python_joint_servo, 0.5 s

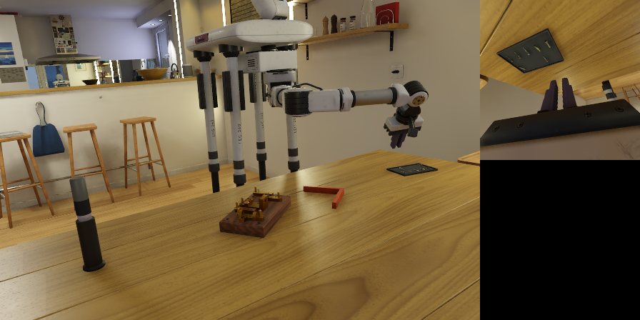R joints 34 89 -90 96 -58 88 85, 659 191 111, -46 30 -84, -44 -89 -8, 10. Torso joints 585. Base. Camera 1423 -922 399, -84 49 -24, 52 85 -7
arm.servo_j([0.600, 1.551, -1.571, 1.668, -1.014, 1.531, 1.492])
arm.gripper.move(0.010)
torso.move(0.585)
base.move(0.000, 0.000, 0.000)

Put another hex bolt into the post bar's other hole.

arm.servo_j([0.185, 1.472, -1.567, 1.171, -0.912, 1.737, 1.208])
